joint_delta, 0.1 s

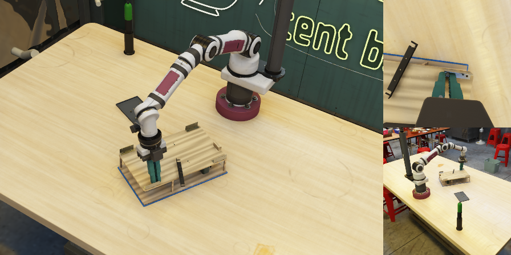R joints 5 61 53 -11 77 -95, 553 -5 83, 4 16 -99, 90 -43 -4, 6. Camera 1498 624 1301, -66 -36 -66, -52 85 5

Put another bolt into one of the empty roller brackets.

R500501500500499500494
